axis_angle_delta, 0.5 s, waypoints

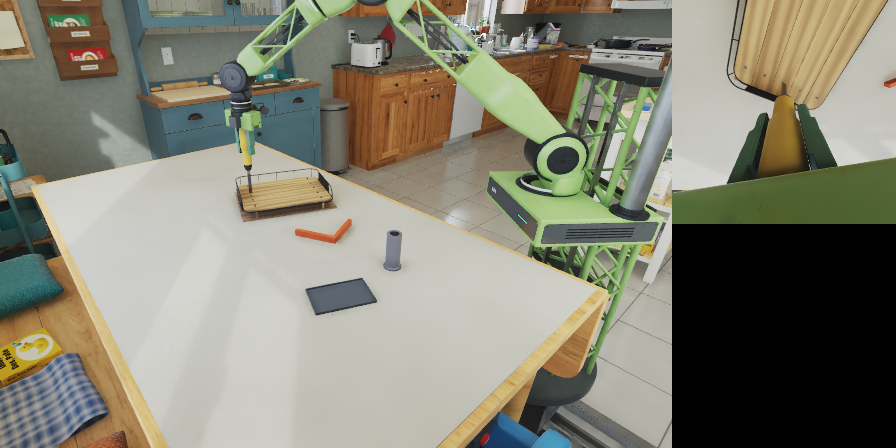R 972 -186 188, 0 -1 -100, -80 59 -1, 34. Base. Camera 730 1107 600, -3 -88 -47, -100 4 -1

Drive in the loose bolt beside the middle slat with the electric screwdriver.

position: -1.1 3.8 0.1; rotation: -0.21 0.97 -0.08 0.2; gripper: 0.0
base: 0.0 0.0 0.0
